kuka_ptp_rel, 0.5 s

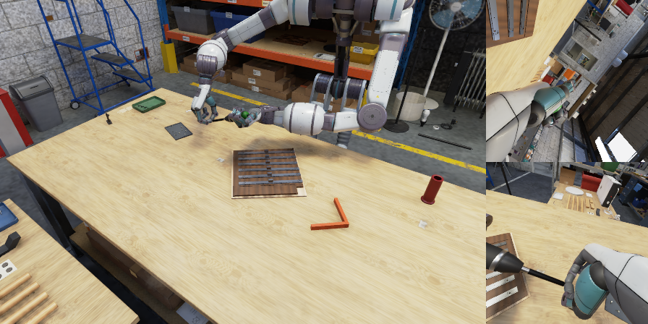R joints 15 61 -6 116 52 -72 55, 564 -418 140, -14 33 -93, 90 -36 -26, 0, tips 24 50 133, 28 65 135, 9 54 84. L joints 53 7 -83 90 -78 -66 -99, 625 -257 295, 43 -36 83, -89 -3 46, 0, tips 85 -116 98, 31 -59 99, 7 -53 92. Torso joints 523. Base. Camera 1591 313 844, -70 -39 -60, -47 88 -3

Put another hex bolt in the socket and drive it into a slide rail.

R: PTP_REL {A1 -1.34, A2 0.44, A3 0.86, A4 -0.56, A5 0.44, A6 1.10, A7 -0.76}
R: SET_index({index_x 0.2, index_y -0.9, index_z 0.3})
